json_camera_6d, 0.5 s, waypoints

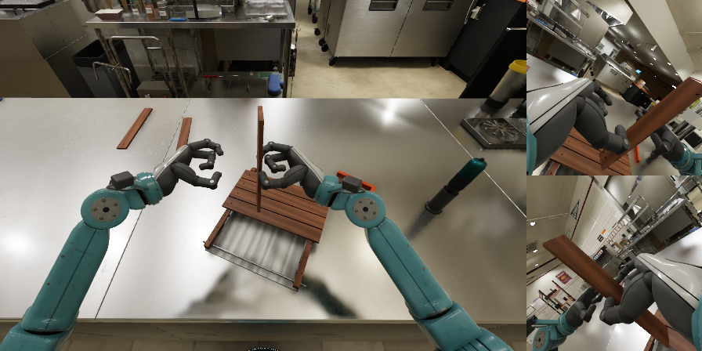R -15 -20 455, -100 5 -7, -8 -79 60, 20, tips 16 22 107, 17 69 108, 6 45 63. L -83 -24 471, 99 6 15, 5 78 -62, 30, tips 16 -16 107, 16 -78 108, 6 -44 74. Base. Head 0 48. Camera 591, 0 -67 -74
{"right": {"position": [-0.015, -0.020, 0.455], "rotation": [0.020, -0.608, -0.794, -0.084, -0.792, 0.604], "gripper": 0.020, "thumb": [0.016, 0.022, 0.107], "index": [0.017, 0.069, 0.108], "middle": [0.006, 0.045, 0.063]}, "left": {"position": [-0.083, -0.024, 0.471], "rotation": [0.154, -0.619, -0.770, 0.047, 0.783, -0.620], "gripper": 0.030, "thumb": [0.016, -0.016, 0.107], "index": [0.016, -0.078, 0.108], "middle": [0.006, -0.044, 0.074]}, "base": [0.000, 0.000, 0.000], "head": [-0.001, 0.839]}

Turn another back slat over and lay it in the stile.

{"right": {"position": [-0.007, 0.009, 0.480], "rotation": [0.022, -0.254, -0.967, -0.465, -0.859, 0.215], "gripper": 0.006, "thumb": [0.017, 0.031, 0.104], "index": [0.019, 0.057, 0.103], "middle": [0.006, 0.045, 0.063]}, "left": {"position": [-0.198, -0.071, 0.480], "rotation": [0.643, -0.393, -0.657, 0.142, 0.905, -0.402], "gripper": 0.030, "thumb": [0.016, -0.016, 0.107], "index": [0.016, -0.078, 0.108], "middle": [0.006, -0.044, 0.074]}, "base": [0.000, 0.000, 0.000], "head": [-0.001, 0.838]}
